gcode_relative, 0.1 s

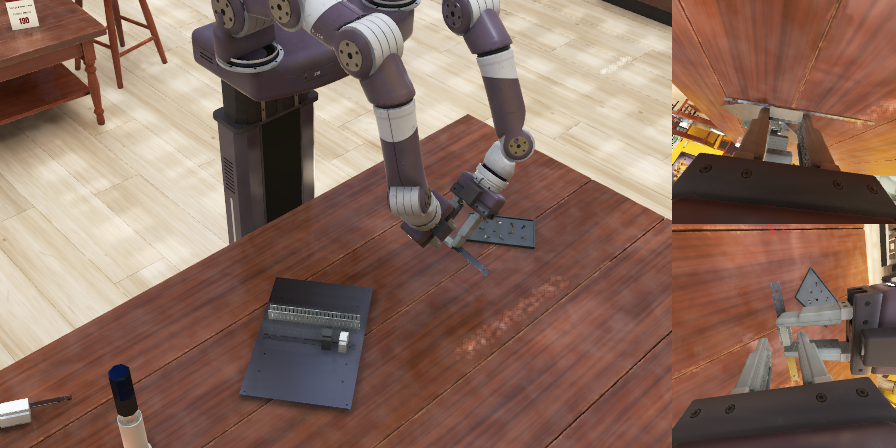R 445 -30 133, -13 61 -78, 11 79 60, 34. L 441 1 110, -13 -61 -78, 99 1 -17, 37. Base. Camera 1261 -1045 1218, -57 52 -64, 67 75 1

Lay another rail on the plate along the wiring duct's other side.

T1 G91 G1 X-0.8 Y5.8 Z-6.7 A0.0 B0.0 C0.2 S34.2
T2 G91 G1 X0.0 Y0.0 Z0.0 A0.0 B0.0 C0.0 S28.6
